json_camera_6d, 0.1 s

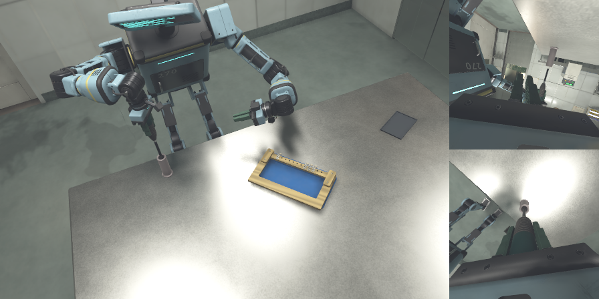R -283 -79 1339, 13 65 75, -19 76 -63, 36. L 51 -136 1513, -93 22 29, -3 76 -65, 8. Base. Camera 1197, -12 -65 -75
{"right": {"position": [-0.283, -0.079, 1.339], "rotation": [0.972, 0.060, -0.226, -0.192, 0.755, -0.627], "gripper": 0.036}, "left": {"position": [0.051, -0.136, 1.513], "rotation": [0.367, 0.616, 0.697, -0.027, 0.756, -0.654], "gripper": 0.008}, "base": [0.000, 0.000, 0.000]}

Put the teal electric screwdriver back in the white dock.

{"right": {"position": [-0.282, -0.070, 1.348], "rotation": [0.972, 0.060, -0.226, -0.192, 0.756, -0.626], "gripper": 0.000}, "left": {"position": [0.051, -0.136, 1.513], "rotation": [0.367, 0.616, 0.697, -0.027, 0.756, -0.654], "gripper": 0.009}, "base": [0.000, 0.000, 0.000]}
